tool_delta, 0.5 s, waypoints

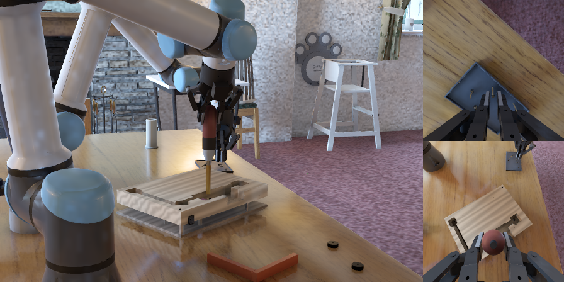R 2 269 1467, -12 88 45, 97 0 25, 33. L 38 485 1946, -1 100 -1, 83 0 -56, 11. Camera 525, 0 22 98, 100 -2 0

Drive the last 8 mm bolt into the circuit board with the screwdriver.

R508500485500500500490 L500500500
